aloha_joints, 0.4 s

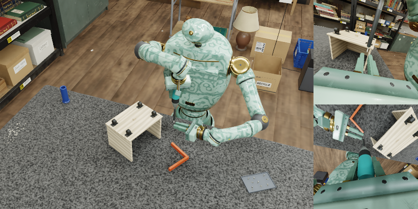R joints 135 1 -97 60 -112 149 -27, 484 -13 1131, -23 -12 -97, 48 -88 0, 37. L joints 63 36 -56 95 151 -65 124, 492 7 942, -17 -98 -13, -98 18 0, 11. Torso joints 225. Base. Camera 1602 268 2087, -71 -24 -66, -33 94 2
[1.095, 0.624, -0.985, 1.665, 2.629, -1.127, 2.159, 0.10, 2.360, 0.018, -1.690, 1.048, -1.949, 2.604, -0.479, 0.34, 0.225, 0.000, 0.000, 0.000]

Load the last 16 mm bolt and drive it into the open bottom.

[1.103, 0.703, -0.973, 1.602, 2.658, -1.280, 2.092, 0.10, 2.442, 0.218, -1.721, 1.311, -1.875, 2.571, -0.553, 0.00, 0.228, 0.000, 0.000, 0.000]
